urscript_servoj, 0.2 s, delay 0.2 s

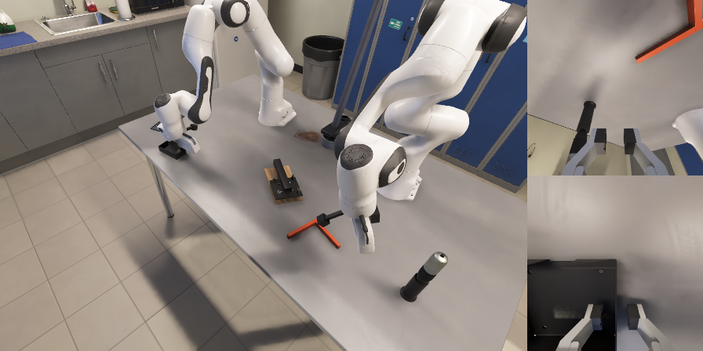R joints -17 32 10 125 -15 35 -7, 574 -419 27, -17 -4 -98, -22 98 0, 26. L joints -30 1 26 140 -15 51 -39, 501 420 189, -19 19 -96, -71 -71 0, 19. Camera 1023 556 841, -51 -51 -69, -72 69 2
servoj([-0.2923, 0.5499, 0.1727, 2.1750, -0.2655, 0.6075, -0.1198]) # right
rq_move(173) # right
servoj([-0.5221, 0.0119, 0.4475, 2.4358, -0.2668, 0.8884, -0.6726]) # left
rq_move(195) # left

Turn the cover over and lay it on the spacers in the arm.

servoj([-0.2901, 0.5559, 0.1708, 2.1738, -0.2675, 0.6009, -0.1179]) # right
rq_move(255) # right
